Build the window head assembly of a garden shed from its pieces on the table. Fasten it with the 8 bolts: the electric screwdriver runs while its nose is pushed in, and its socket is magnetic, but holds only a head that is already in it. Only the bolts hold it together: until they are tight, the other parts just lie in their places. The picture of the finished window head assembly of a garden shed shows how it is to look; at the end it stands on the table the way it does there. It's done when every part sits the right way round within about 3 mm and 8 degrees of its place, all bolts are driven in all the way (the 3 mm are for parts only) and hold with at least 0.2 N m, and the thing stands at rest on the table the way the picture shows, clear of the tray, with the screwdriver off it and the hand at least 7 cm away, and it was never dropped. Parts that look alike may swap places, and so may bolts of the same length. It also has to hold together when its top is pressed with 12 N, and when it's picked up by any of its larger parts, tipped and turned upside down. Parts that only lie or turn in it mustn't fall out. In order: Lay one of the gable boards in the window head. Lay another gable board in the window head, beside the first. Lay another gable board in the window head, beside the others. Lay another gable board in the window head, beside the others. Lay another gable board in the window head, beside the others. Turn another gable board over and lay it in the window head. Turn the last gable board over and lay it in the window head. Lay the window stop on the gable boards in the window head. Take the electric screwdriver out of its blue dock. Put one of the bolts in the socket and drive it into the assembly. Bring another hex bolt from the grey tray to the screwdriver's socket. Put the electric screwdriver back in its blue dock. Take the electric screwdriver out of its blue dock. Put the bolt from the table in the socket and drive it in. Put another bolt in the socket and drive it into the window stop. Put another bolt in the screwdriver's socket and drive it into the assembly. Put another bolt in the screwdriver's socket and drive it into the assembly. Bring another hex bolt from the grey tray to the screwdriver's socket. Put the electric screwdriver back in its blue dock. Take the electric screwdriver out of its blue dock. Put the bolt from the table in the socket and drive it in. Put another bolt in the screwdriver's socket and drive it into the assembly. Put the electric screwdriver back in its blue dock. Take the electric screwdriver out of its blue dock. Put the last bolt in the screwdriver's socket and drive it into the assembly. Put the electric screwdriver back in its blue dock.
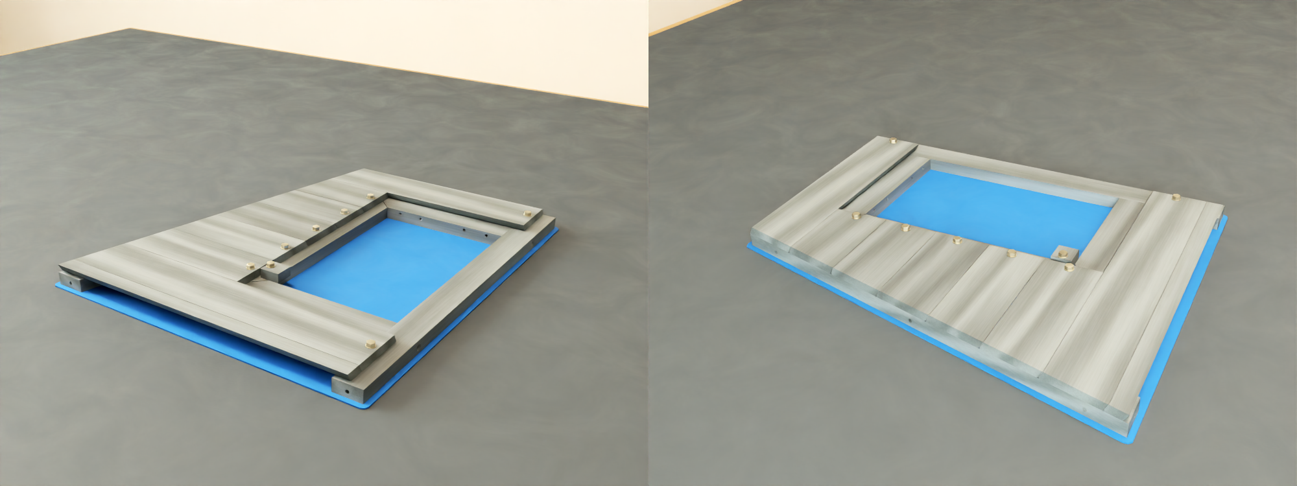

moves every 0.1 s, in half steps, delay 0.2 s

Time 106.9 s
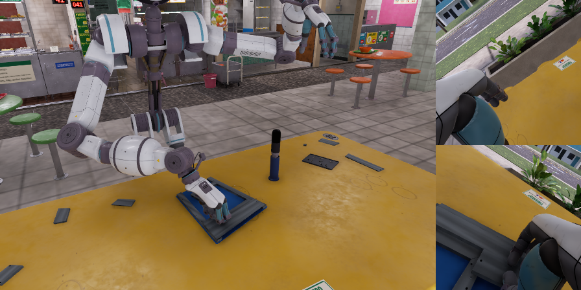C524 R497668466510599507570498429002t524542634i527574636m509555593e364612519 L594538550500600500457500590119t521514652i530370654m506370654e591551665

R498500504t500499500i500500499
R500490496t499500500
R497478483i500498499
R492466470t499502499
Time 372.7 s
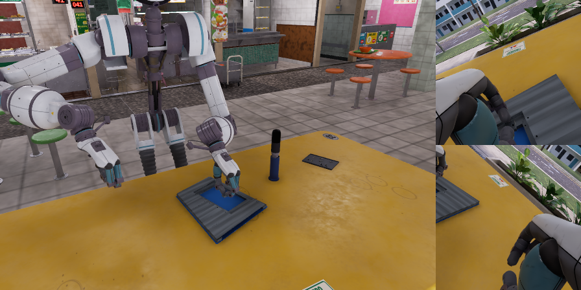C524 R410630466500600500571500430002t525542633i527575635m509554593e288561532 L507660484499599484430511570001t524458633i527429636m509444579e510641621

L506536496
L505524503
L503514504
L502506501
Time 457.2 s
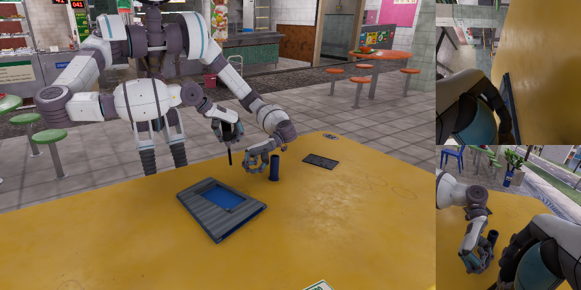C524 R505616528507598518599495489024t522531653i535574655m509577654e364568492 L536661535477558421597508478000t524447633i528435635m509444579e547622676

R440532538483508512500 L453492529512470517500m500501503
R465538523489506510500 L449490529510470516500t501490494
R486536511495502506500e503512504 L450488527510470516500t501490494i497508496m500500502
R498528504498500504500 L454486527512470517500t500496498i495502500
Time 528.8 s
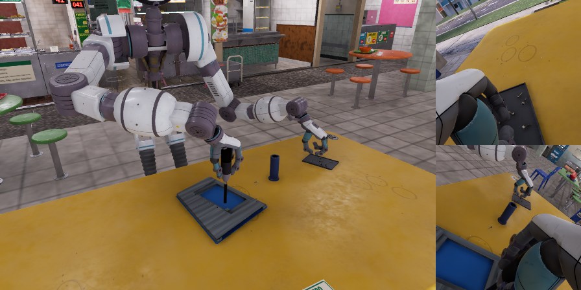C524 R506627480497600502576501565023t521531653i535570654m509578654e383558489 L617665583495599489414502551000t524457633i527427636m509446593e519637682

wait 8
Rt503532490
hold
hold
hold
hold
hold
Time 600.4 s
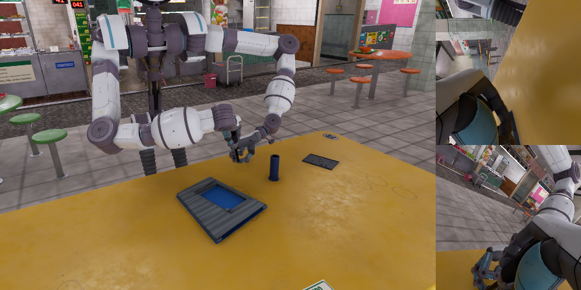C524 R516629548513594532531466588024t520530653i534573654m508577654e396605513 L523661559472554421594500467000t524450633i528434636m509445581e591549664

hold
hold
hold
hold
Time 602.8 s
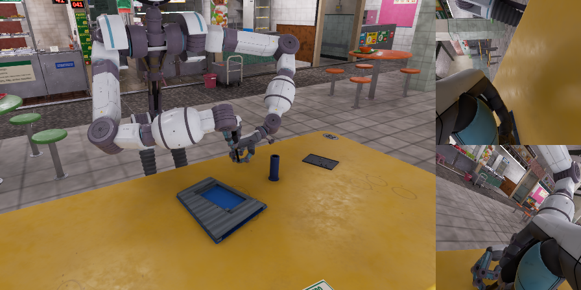C524 R516628548513594532531466589024t521530653i534573654m508577654e396605513 L523661558472554421594500466000t525450633i528434636m509445581e591549664

R499504502
R500502500t503530491
R501500498
R504500497
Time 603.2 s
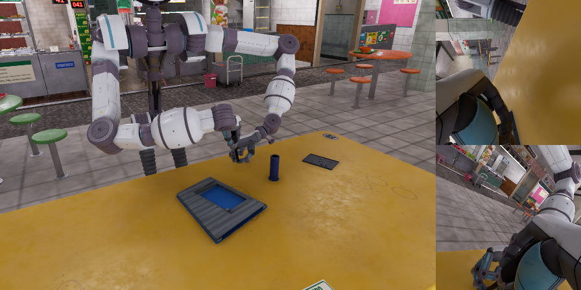C524 R516629549513594532531466589024t521530653i534573654m508577654e396605513 L523661558472554421594500467000t525450633i528434635m509445581e591549664

R504500495
R505498498 Lt499497499
hold
R503498504 L500502500
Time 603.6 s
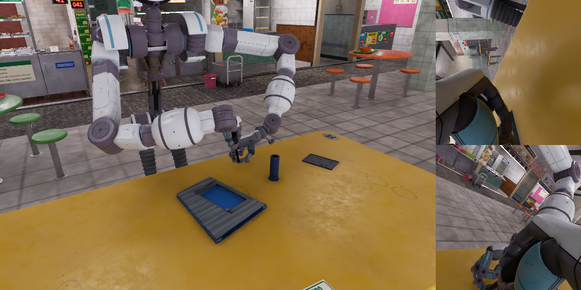C524 R517629548513594532531466588024t521530653i534573654m508577654e397605513 L523661558472554421594500467000t525450633i528434635m509445581e591549664

hold
R500496504
R497496505
L498498499
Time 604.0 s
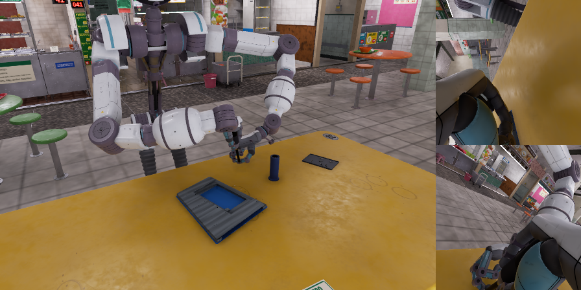C524 R517629548513594532531466589024t521530653i534573654m508576654e397605513 L523661558472554421594500467000t525449633i528434635m509445581e591549664

R497498501
R496498498 L500498500
hold
R496500498
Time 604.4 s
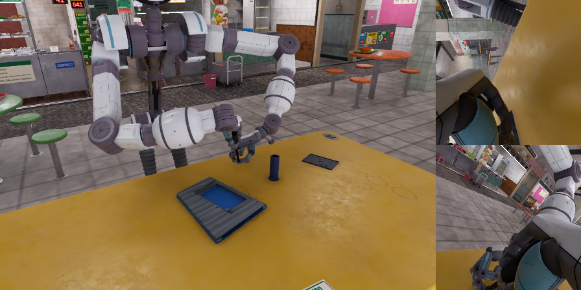C524 R517629549513594532531466589024t521530653i534573654m508577654e396605513 L523661558472554421594500467000t524449633i528434635m509445581e591549664

R499500497
hold
R502498496
hold
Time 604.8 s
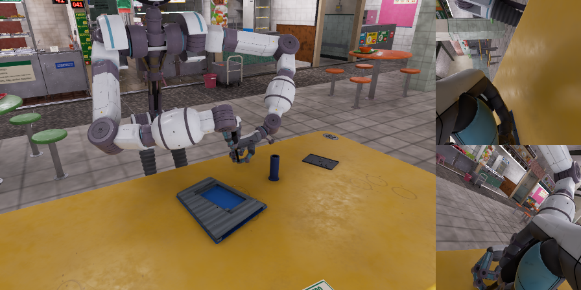C524 R516629549513594532531465588024t521530653i534573654m508577654e396606513 L523661558472554421594500467000t524449633i528434635m509445581e591549664

R503498499
R501496503
R501496503e500494496 Lt500497498
R501498503
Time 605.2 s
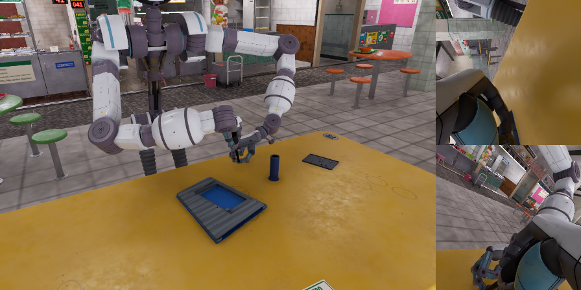C524 R517629548513594532531465588024t521530653i534573654m508577654e397605513 L523661558472554421594500467000t524449633i528434635m509445581e591549664

R499498502
hold
R499498502
hold
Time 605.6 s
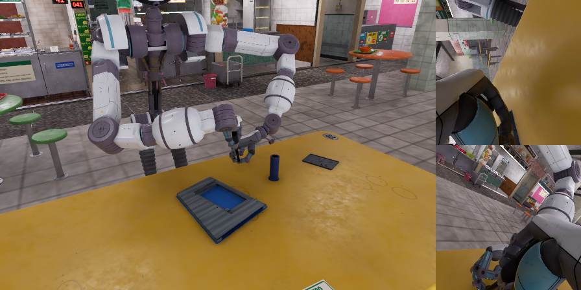C524 R517629549513594532531466589024t521530653i534573654m508577654e396605513 L523661558472554421594500467000t524450633i528434635m509445581e591549664

hold
R500500500
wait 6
R500498500501506503500
R500498500504520506500
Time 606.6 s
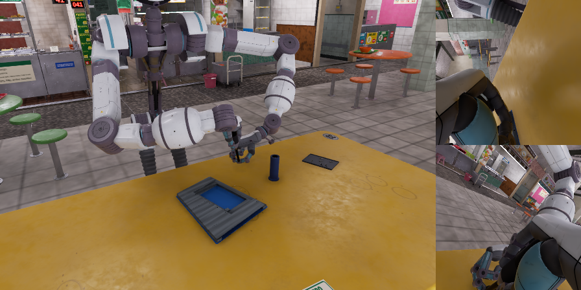C524 R517629549513594532531466589024t521530653i534573654m508577654e396605513 L523661558472554421594500467000t524450633i528434635m509445581e591549664

R500498500506530512500
R498498499506534512500
R500498500506534512500
R503498499506534512500
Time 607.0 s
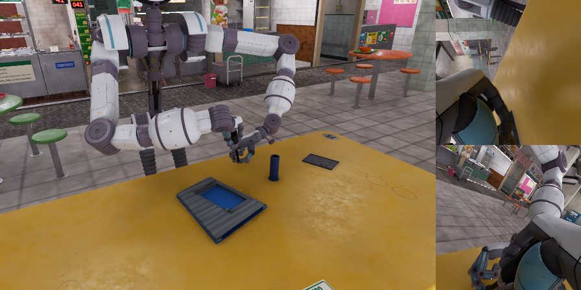C524 R517629549512594532550466580024t521530653i534573654m508577654e391607513 L523661558472554421594500467000t524450633i528434635m509445581e591549664

R503498499506534510500e467504500
R502498501506536510500
R502498501506536512500
R502498501506534512500
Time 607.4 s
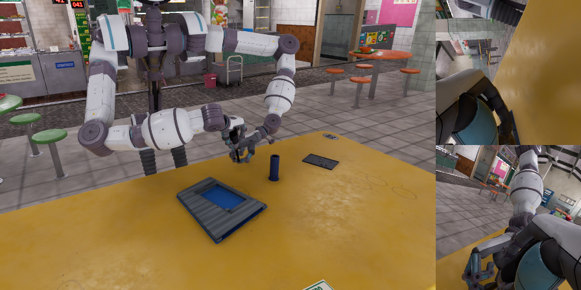C524 R518629549512593534574469559024t521530653i534573654m508577654e385608514 L523661558472554421594500467000t524450633i528434635m509445581e591549664

R502498501506534510500
R500498500506534510500
R500498500506534512500
R500498500506534512500
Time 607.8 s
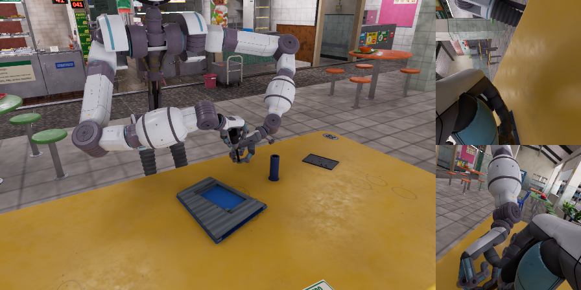C524 R518629549513593535588473539024t521530653i534573654m508577654e379609514 L523661558472554421594500466000t524450633i528434635m509445581e591549664

R499500497506534512500
R499500497506534512500e483502503
R501498498506534512500
R501498498506534512500
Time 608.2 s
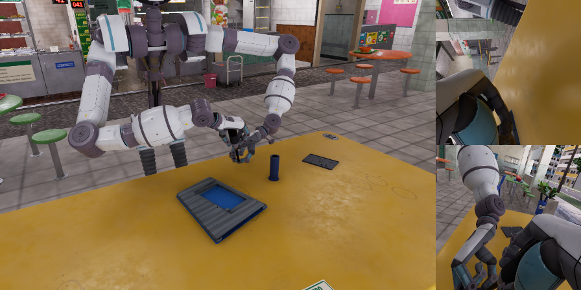C524 R518629548513592537597481514024t521530653i534573654m508577654e376610515 L523661558472554421594500466000t524450633i528434635m509445581e591549664

R501500498504530511500
R501498498503524508500
R500498500
R499498502497492496500
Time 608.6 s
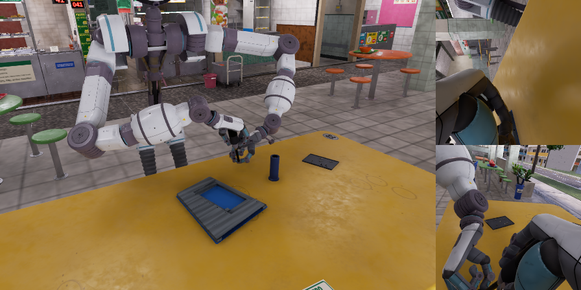C524 R518629548514592538599489492024t521530653i534573654m508577654e375612517 L523661558472554421594500466000t524450633i528434635m509445581e591549664

R499498502494484493500
hold
R500500500498496499500m500482491
R500498500500498500500
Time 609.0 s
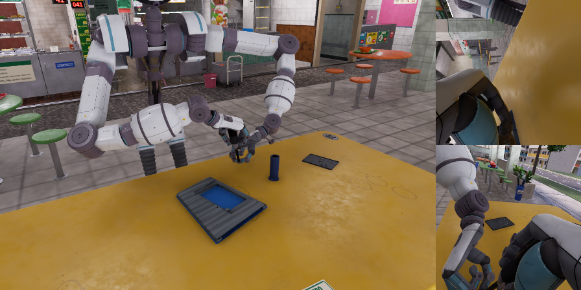C524 R518629548514592536599486497024t521530653i534573654m508577654e374611516 L523661558472554421594500467000t524450633i528434635m509445581e591549664

Ri496484494m499482491
Rm498483491
hold
Rm499482491
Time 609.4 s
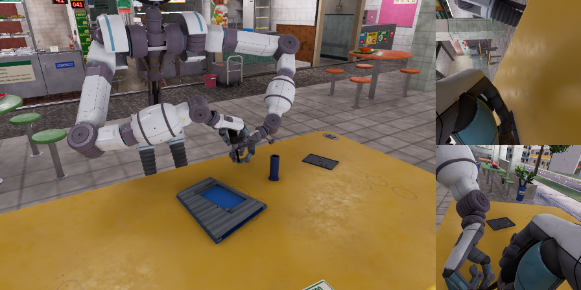C524 R518629548514592537599486498024t520530653i533574654m509577654e375611516 L523661558472554421594500467000t524450633i528434635m509445581e591549664

R498494499i498484494
R497488496
R496482494
R496480494
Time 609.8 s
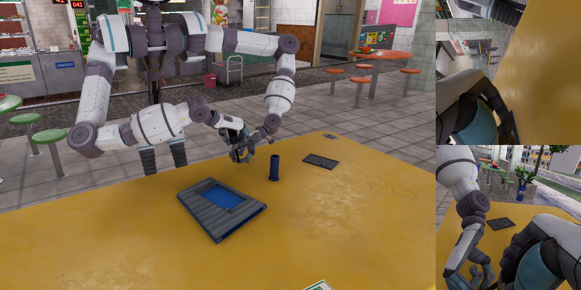C524 R518628548514592537599486498024t520530653i533573654m509577654e375610516 L523661558472554421594500466000t524450633i528434635m509445581e591549664

R497478492
R496482494
R497486496
hold
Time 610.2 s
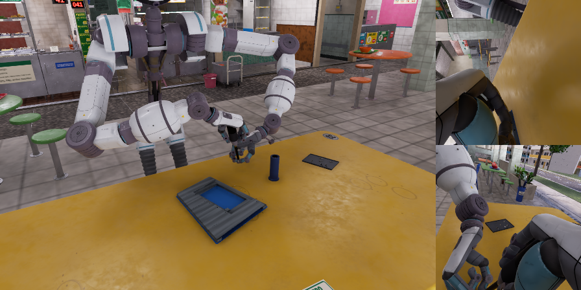C524 R517625546514592537599486498024t520530653i534573654m509577654e374609515 L523661558472554421594500467000t524450633i528434635m509445581e591549664

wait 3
Rt504530491
Li500504498
hold
hold
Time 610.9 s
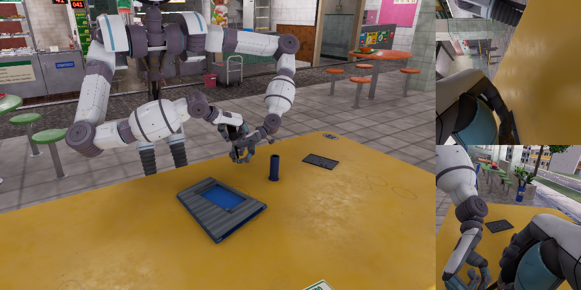C524 R517624546514592537599486498024t520530653i534573654m509577654e374609514 L523661558472554421594500467000t524450633i528434635m509445581e591549664

Lt501497499
hold
hold
R500496500500498500500
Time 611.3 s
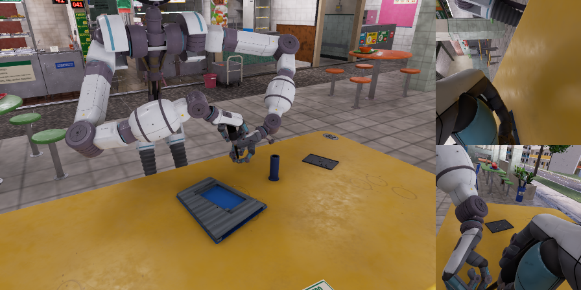C524 R517624546514592537599486498024t520530653i534573654m509577654e374609514 L523661558472554421594500467000t524450633i528434635m509445581e591549664

R501496498499496497500
R499494497495490496500
R499494497494484493500
R498494499492478489500
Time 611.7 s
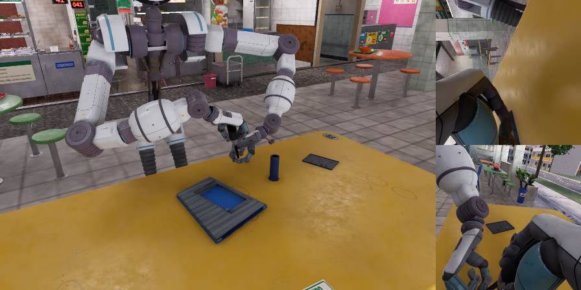C524 R517624546514592536599484502024t520530653i534573654m509577654e374608514 L523661558472554421594500467000t524450633i528434635m509445581e591549664

R496496498491472487500
R494494499491468487500
R496492500491468487500
R496494498491468487500
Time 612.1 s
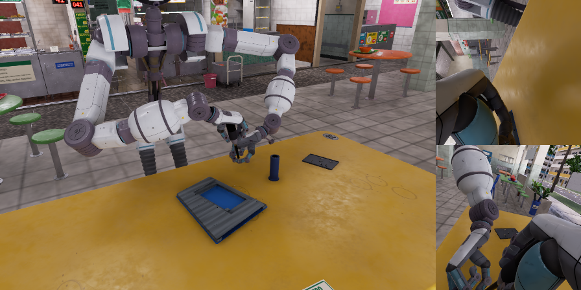C524 R516623546516593533594476523024t520530653i534573654m509577654e374606512 L523661558472554421594500467000t524450633i528434635m509445581e591549664

R496494498493468488500
R496494498492466489500e519488489
R498494499492466489500
R498494499493466492500 L500500500
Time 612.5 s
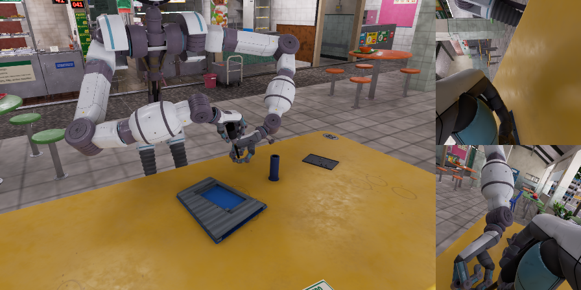C524 R516622546517594531583469547024t521530653i534573654m509577654e377605511 L523661558472554421594500467000t524450633i528434635m509445581e591549664

R498494499493466492500
R497492496493466492500
R497494496494466493500
R499492497496466494500
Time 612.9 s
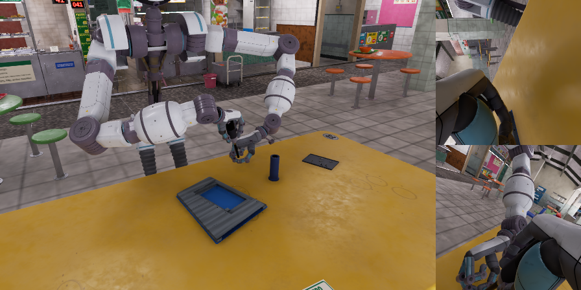C524 R515621545517594530565467568024t521530653i534573654m509577654e383603510 L523661558472554421594500467000t524450633i528434635m509445581e591549664

R499494497496466494500
R499494497496466494500
R498494499498470495500e534484494
R498494499497476496500
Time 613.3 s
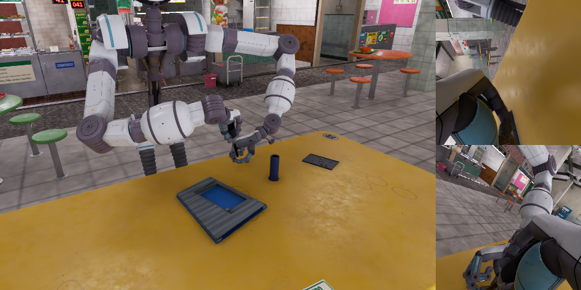C524 R515620545515594531544465583024t521530653i534573654m509577654e390601509 L523661558472554421594500467000t524450633i528434635m509445581e591549664

R498494499498484499500
R498496499498492499500
R501496498498496499500
Rt504531491
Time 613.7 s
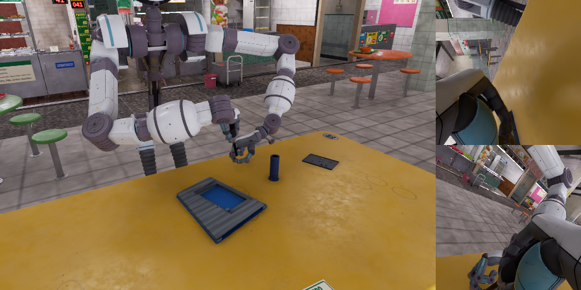C524 R514620544513594532532465588024t521530653i534573654m509577654e395599508 L523661558472554421594500467000t524450633i528434635m509445581e591549664

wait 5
Ri497485494
R499498502
R502502505
R506508507 Lt500497498
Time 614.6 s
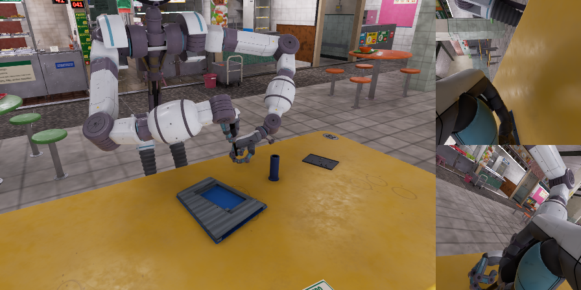C524 R514619544513594532531466589024t521530653i534573654m509577654e395599508 L523661558472554421594500467000t524450633i528434635m509445581e591549664

R506516510
R506522510
R504526511
R503524508
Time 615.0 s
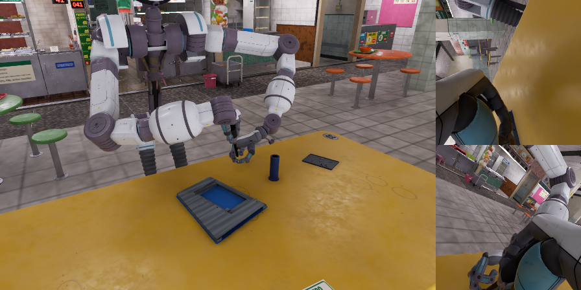C524 R516623546513594532531466589024t521530653i534573654m509577654e396601510 L523661558472554421594500467000t524450633i528434635m509445581e591549664

R504518506
R502512505
R499508506
R497506505
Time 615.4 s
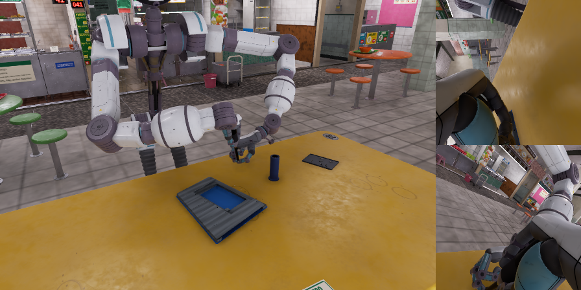C524 R516628548513594532531466589024t521530653i534573654m509577654e396603512 L523661558472554421594500467000t524450633i528434635m509445581e591549664

R497502501
R499502497
R502500496
R505500498
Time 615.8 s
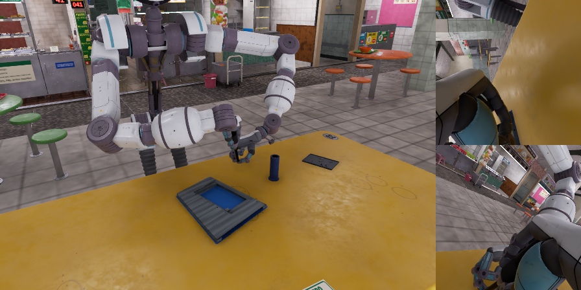C524 R516629549513594532531466589024t521530653i534573654m509577654e396604512 L523661558472554421594500467000t524450633i528434635m509445581e591549664

hold
R504500502
hold
R501498503
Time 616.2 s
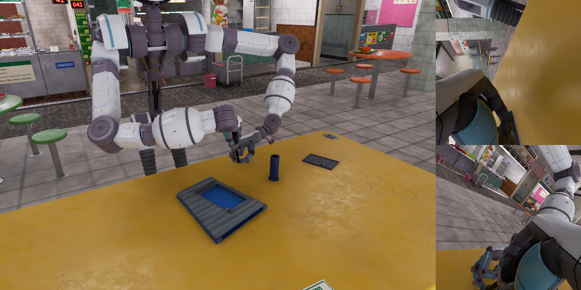C524 R517629548513594532531466589024t521530653i534573654m509577654e397604512 L523661558472554421594500467000t524450633i528434635m509445581e591549664

R500498504
hold
R496498503
R495498502
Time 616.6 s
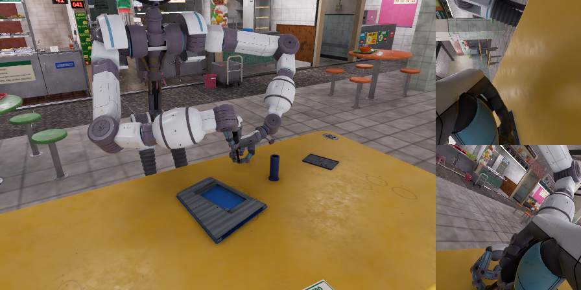C524 R517629549513594532531466589024t521530653i534573654m509577654e397604512 L523661558472554421594500467000t525450633i528434635m509445581e591549664

hold
R496500498
Lt500497499
hold
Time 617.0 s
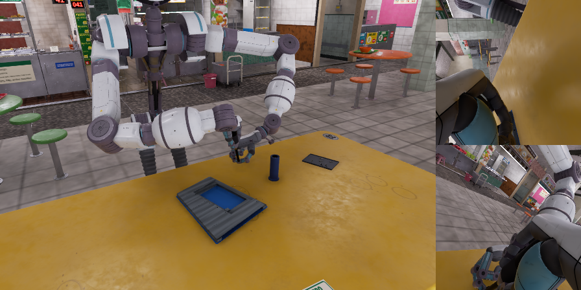C524 R517629549513594532531466589024t521530653i534573654m509577654e396604512 L523661558472554421594500467000t525450633i528434635m509445581e591549664

R501500498
hold
R501498498
R503498499
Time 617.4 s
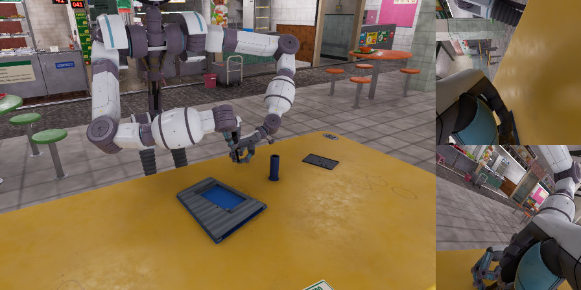C524 R517629548513594532531465588024t521530653i534573654m509577654e396604512 L523661558472554421594500467000t525450633i528434636m509445581e591549664

Re503494495
R502498501 L499498502
R499498502
hold
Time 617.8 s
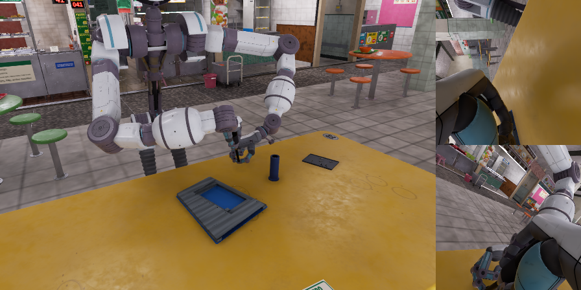C524 R517629548513594532531465588024t521530653i534573654m509577654e397603512 L523661558472554421594500467000t525450633i528434635m509445581e591549664

hold
hold
R497500501
hold
hold
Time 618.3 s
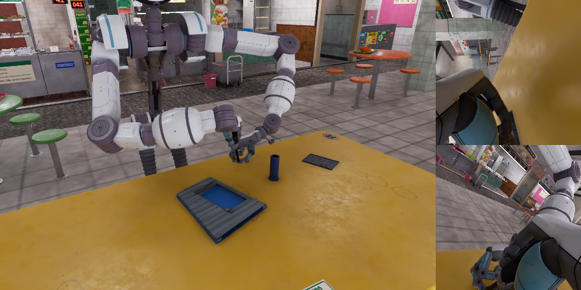C524 R517629549513594532531465589024t521530653i534573654m509577654e396604512 L523661558472554421594500467000t525450633i528434635m509445581e591549664

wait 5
R502498501
R502498501501504503500
R502498501503518508500
R503498499504530511500
